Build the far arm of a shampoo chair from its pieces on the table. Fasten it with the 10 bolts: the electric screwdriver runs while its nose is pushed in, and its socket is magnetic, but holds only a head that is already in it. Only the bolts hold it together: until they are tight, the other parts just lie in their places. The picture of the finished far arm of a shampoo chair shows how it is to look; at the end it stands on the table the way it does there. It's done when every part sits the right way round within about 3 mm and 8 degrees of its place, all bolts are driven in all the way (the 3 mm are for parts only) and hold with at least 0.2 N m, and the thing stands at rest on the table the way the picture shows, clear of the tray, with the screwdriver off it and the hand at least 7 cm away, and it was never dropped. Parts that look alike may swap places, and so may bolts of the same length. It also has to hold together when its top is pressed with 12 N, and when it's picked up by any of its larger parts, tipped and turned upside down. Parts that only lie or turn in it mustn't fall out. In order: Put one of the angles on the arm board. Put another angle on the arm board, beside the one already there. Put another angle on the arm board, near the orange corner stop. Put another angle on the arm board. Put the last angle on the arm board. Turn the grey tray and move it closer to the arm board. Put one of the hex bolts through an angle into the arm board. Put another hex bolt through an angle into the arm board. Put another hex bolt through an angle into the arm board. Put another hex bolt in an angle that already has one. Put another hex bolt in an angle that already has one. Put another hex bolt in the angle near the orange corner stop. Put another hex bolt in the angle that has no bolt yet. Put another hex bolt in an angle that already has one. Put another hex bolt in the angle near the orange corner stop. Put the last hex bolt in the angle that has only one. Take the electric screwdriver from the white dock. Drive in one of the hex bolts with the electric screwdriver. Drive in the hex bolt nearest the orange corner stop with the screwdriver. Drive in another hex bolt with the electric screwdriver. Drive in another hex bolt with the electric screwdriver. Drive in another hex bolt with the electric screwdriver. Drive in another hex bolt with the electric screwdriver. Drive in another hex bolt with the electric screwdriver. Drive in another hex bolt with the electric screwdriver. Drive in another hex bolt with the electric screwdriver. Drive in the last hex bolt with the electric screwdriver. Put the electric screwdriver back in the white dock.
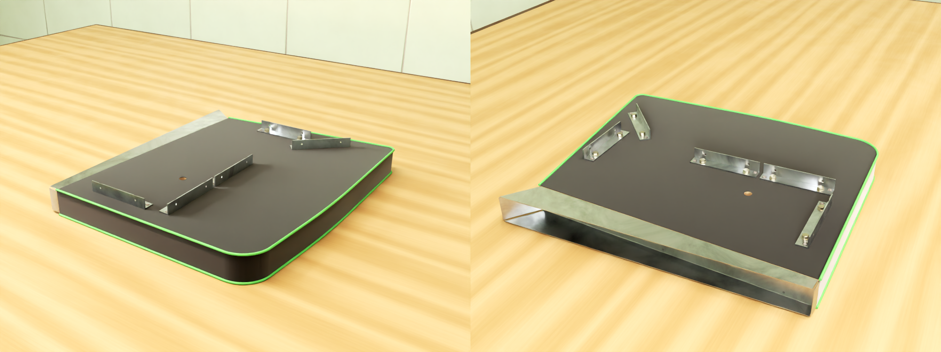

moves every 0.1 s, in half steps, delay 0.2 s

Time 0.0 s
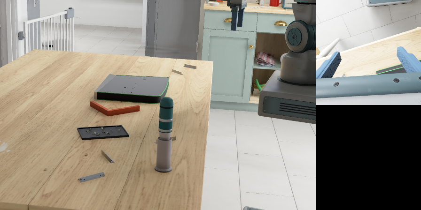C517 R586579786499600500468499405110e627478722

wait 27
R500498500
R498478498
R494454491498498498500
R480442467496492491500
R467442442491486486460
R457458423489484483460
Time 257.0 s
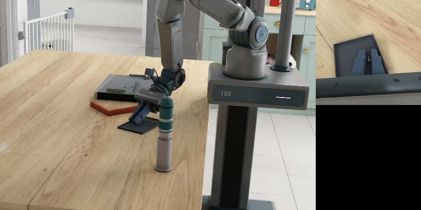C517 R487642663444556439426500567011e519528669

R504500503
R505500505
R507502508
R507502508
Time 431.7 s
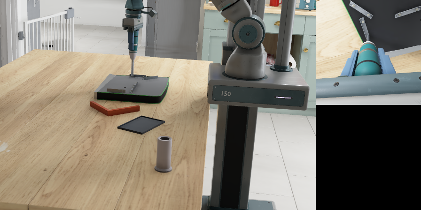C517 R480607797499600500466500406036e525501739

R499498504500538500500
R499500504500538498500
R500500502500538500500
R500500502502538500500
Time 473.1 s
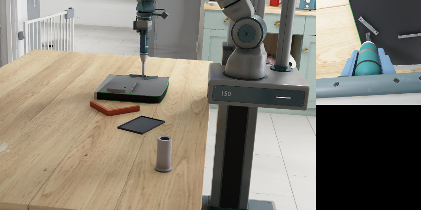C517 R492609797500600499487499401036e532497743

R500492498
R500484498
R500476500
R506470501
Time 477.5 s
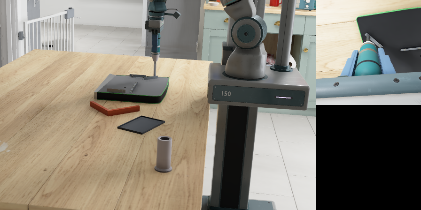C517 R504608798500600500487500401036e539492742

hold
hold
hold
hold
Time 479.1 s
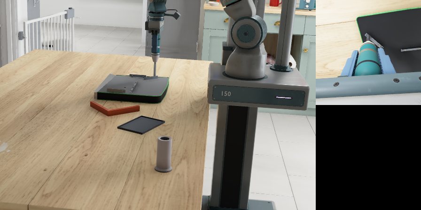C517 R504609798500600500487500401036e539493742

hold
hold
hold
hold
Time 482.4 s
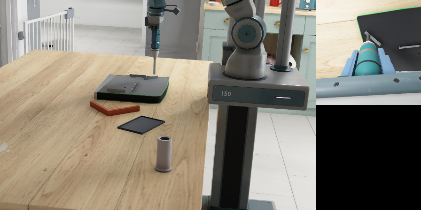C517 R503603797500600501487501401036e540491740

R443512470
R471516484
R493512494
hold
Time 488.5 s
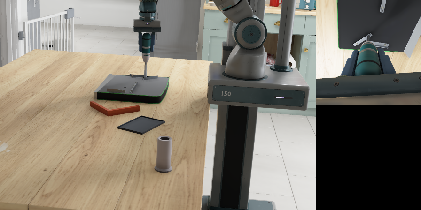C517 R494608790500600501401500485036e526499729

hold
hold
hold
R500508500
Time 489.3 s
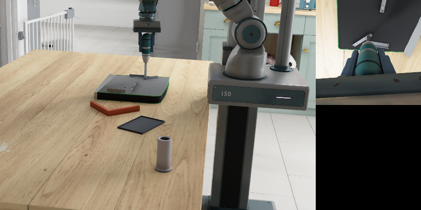C517 R494609790500600501401500485036e526499729

hold
hold
R500508500
hold
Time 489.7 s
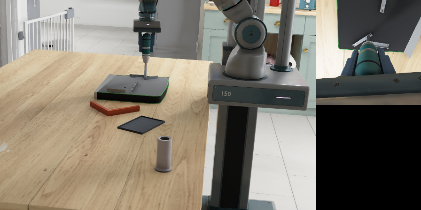C517 R494609790500600501401500485036e526499729

R500508500
hold
hold
hold
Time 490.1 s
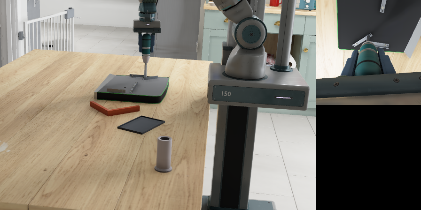C517 R494609790500600501401500485036e526499729

hold
hold
hold
hold
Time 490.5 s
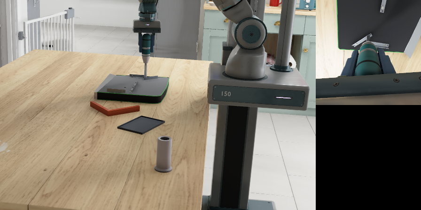C517 R494609790500600501401500485036e526499729

hold
hold
hold
hold
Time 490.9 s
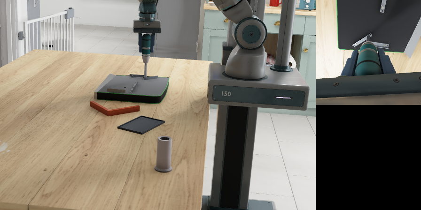C517 R494609790500600501401500485036e526499729

hold
hold
Re503498507
hold
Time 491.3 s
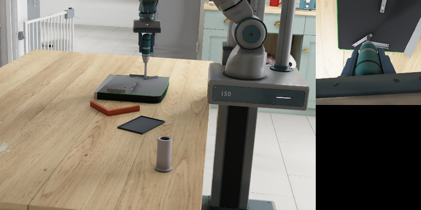C517 R494609790500600501401500485036e526499729

hold
hold
hold
hold
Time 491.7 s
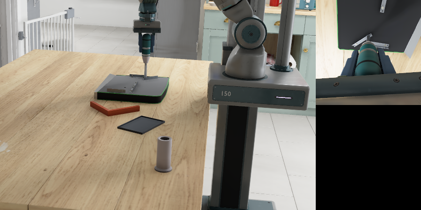C517 R494609790500600501401500485036e527498730

hold
hold
hold
hold
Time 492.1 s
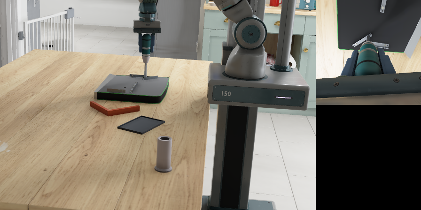C517 R494609790500600501401500485036e527498730

hold
hold
hold
hold
hold
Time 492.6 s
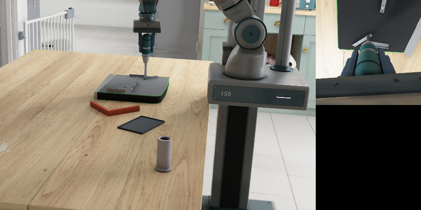C517 R494609790500600501401500485036e527498730

hold
hold
hold
hold
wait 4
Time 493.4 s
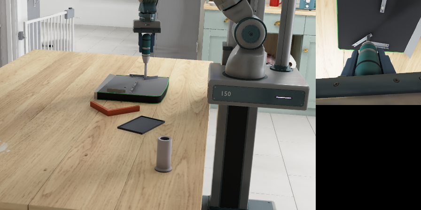C517 R494609790500600501401500485036e527498730

hold
hold
hold
hold
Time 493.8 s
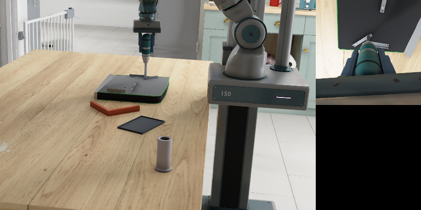C517 R494609790500600501401500485036e527498730

hold
hold
hold
hold
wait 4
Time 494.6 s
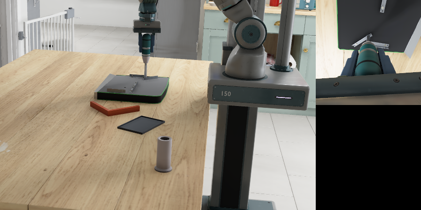C517 R494609790500600501401500485036e527498730

hold
hold
R500500500
R500490500
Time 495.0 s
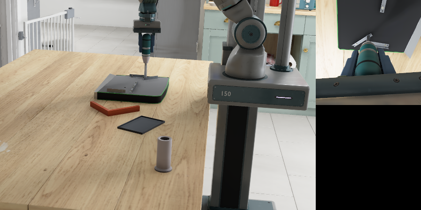C517 R494609790500600501401500485036e527498730

R500482500
R500474498
R497464493
R493460486499500504500
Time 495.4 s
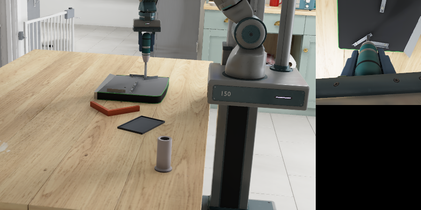C517 R494607790500600501401501485036e527498729

R481464465
R468472440499498504500
R463496425
R467522426500502498500
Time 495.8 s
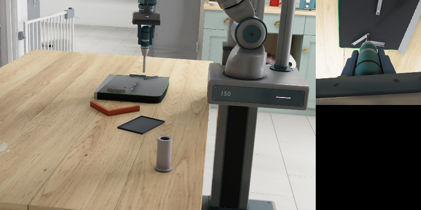C517 R492600787498600501401499485036e532494726

R478530450501502496500
R490522478
R499510496
hold
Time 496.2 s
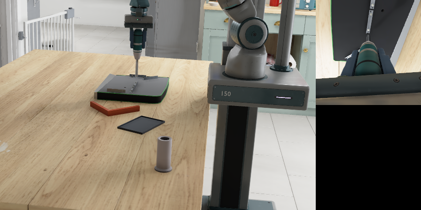C517 R485603772499600501401499485036e531494718

hold
hold
hold
hold
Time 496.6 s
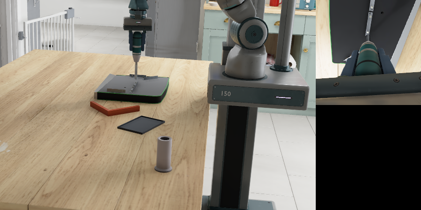C517 R485604772499600501401499485036e530495718

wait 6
R501500494
R502504488498500500500
R501506486
R502508492
R501508496
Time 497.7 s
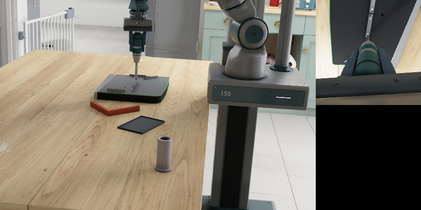C517 R485605770499600501401499485036e531495718

R500506498
R500502500
R500500500
R500500500
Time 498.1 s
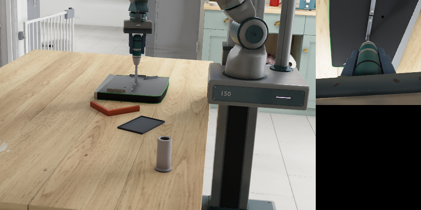C517 R485607770499600500401500485036e530495718

R500500498
R499500496
hold
R499500496
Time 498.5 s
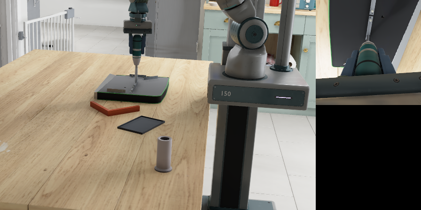C517 R485607769500600501401500485036e530496718

R499500496
R499500496
hold
R500498498
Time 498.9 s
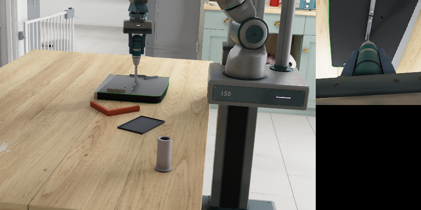C517 R484607769499600501401500485036e530495717

R500494500
R500488502
R500484508
R501488513
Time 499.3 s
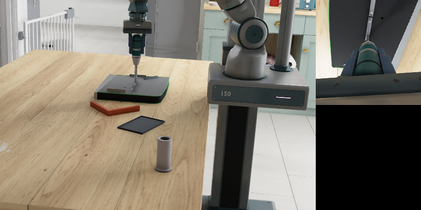C517 R484606769499600500401500485036e530495717

R500492518
R501496515
hold
R500498500
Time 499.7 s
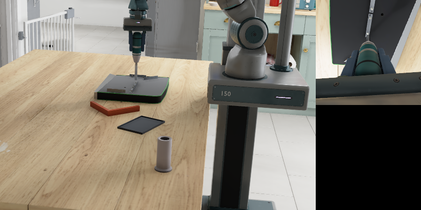C517 R484604771499600500401500485036e530495718

hold
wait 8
R501498494
R502500488
R501502488
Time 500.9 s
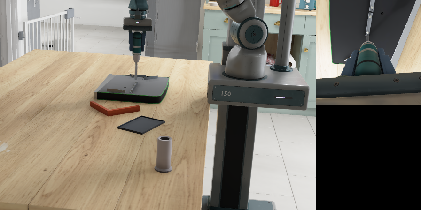C517 R484604772499600500401500485036e530495719

R500506492
R501508496
R502506498
R502502500
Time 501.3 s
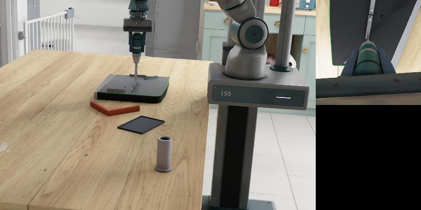C517 R485605770499600501401499485036e530495718

R500502500
hold
R500498498
R501498496
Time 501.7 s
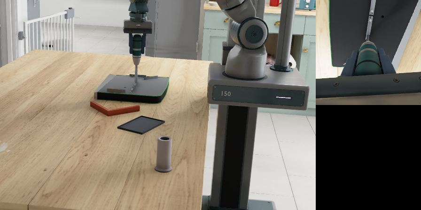C517 R485607770499600500401499485036e530496718

R499498496
R499498496
R499498496
R501500496
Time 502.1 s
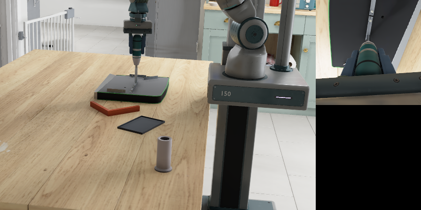C517 R485607769499600501401499485036e530495717

hold
R500496498
R500492500
R499488504
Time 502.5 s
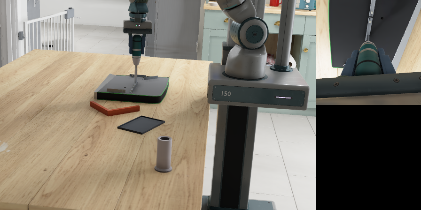C517 R485607768499600501401499485036e530495717

R501486506
R499488512
R500492518
R499494516
